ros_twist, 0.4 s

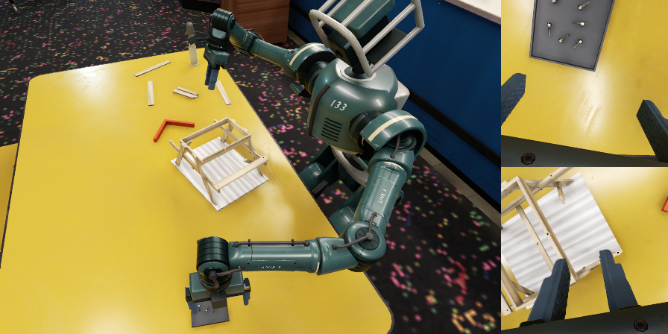R 391 -304 278, 33 12 -94, 2 -99 -12, 31. L 576 360 104, 0 1 -100, -98 20 0, 110. Base. Camera 632 697 885, -26 -66 -70, -93 36 0

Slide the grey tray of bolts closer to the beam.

right_twist: {linear: {x: 0.000, y: 0.000, z: 0.000}, angular: {x: 0.00, y: 0.00, z: 0.00}}
right_gripper: {position: 0.031}
left_twist: {linear: {x: 0.000, y: 0.000, z: 0.000}, angular: {x: 0.00, y: 0.00, z: 0.00}}
left_gripper: {position: 0.110}
cmd_vel: {linear: {x: 0.067, y: -0.070}, angular: {z: 0.000}}
